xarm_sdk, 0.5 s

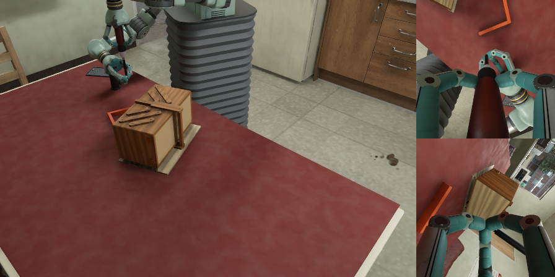R 466 161 129, -38 87 -31, -13 29 95, 0, tips 0 -8 132, 7 4 132, -6 3 132. L 463 158 287, 0 1 -100, 97 24 0, 27, tips 0 24 132, 19 -9 132, -18 -8 132. Base. Camera 634 1547 835, -29 -74 -61, -93 37 -1
right.set_servo_cartesian([466.1, 161.0, 129.4, 108.3, 0.1, -156.2])
right.set_gripper_position(0)
right.move_thumb(0.0, -8.4, 132.3)
right.move_index(7.4, 3.6, 131.9)
right.move_middle(-6.4, 2.9, 132.2)
left.set_servo_cartesian([463.5, 157.7, 287.0, 180.0, -0.7, 104.0])
left.set_gripper_position(160)
left.move_thumb(0.0, 23.8, 131.9)
left.move_index(18.7, -9.1, 131.8)
left.move_middle(-17.6, -8.4, 131.8)
base.move(0.0, 0.0, 0.0)

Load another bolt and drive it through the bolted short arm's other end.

right.set_servo_cartesian([466.0, 161.0, 129.2, 108.4, 0.0, -156.2])
right.move_thumb(0.0, -5.7, 130.1)
right.move_index(1.4, 1.5, 126.9)
right.move_middle(-3.4, 2.6, 131.1)
left.set_servo_cartesian([463.6, 158.7, 288.4, 180.3, -0.3, 98.8])
left.set_gripper_position(73)
left.move_thumb(1.0, 6.8, 119.9)
left.move_index(-1.2, 6.9, 111.8)
left.move_middle(-5.7, -2.2, 123.8)
